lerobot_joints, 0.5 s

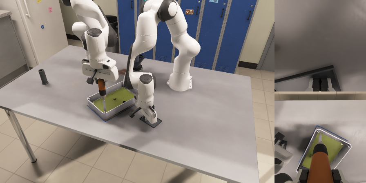R joints 12 18 28 109 -10 56 43, 550 12 256, -1 0 -100, 0 -100 0, 36. L joints 49 29 -25 142 47 16 -59, 485 246 15, 0 0 -100, -64 -77 0, 3. Camera 1345 541 880, -75 -30 -59, -37 93 -1
{"right_j1.pos": 11.6, "right_j2.pos": 17.6, "right_j3.pos": 27.5, "right_j4.pos": 109.1, "right_j5.pos": -9.5, "right_j6.pos": 55.5, "right_j7.pos": 43.5, "right_grip.pos": 46, "left_j1.pos": 48.9, "left_j2.pos": 28.8, "left_j3.pos": -25.3, "left_j4.pos": 142.3, "left_j5.pos": 47.1, "left_j6.pos": 16.3, "left_j7.pos": -59.0, "left_grip.pos": 3}

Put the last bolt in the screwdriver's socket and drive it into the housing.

{"right_j1.pos": 11.8, "right_j2.pos": 18.0, "right_j3.pos": 27.3, "right_j4.pos": 109.8, "right_j5.pos": -9.9, "right_j6.pos": 54.5, "right_j7.pos": 43.7, "right_grip.pos": 0, "left_j1.pos": 48.9, "left_j2.pos": 28.8, "left_j3.pos": -25.4, "left_j4.pos": 142.3, "left_j5.pos": 47.1, "left_j6.pos": 16.3, "left_j7.pos": -59.0, "left_grip.pos": 0}
